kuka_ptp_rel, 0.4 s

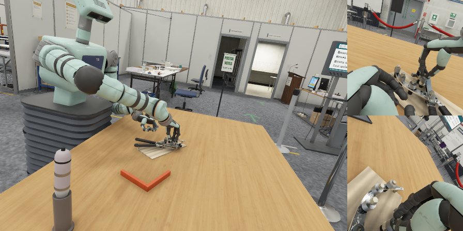R joints 83 48 -88 84 83 -31 19, 603 -87 52, 10 4 -99, 64 76 9, 1, tips 13 33 104, 20 46 105, 5 47 105. L joints 17 3 -40 108 -10 -61 121, 482 -55 54, 44 -74 -50, -86 -51 0, 4, tips 15 -27 90, 15 -52 91, 5 -36 62. Torso joints 205. Base. Camera 739 -945 449, -16 94 -30, 97 21 14

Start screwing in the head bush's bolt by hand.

R: PTP_REL {A1 -10.35, A2 -6.36, A3 15.09, A4 7.18, A5 -26.88, A6 -38.59, A7 66.07}
R: GRIP(0.0)
L: PTP_REL {A1 -0.07, A2 0.10, A3 0.00, A4 -0.16, A5 -0.07, A6 0.26, A7 0.08}
L: GRIP(4.0)
SET_torso({t1 0.9})
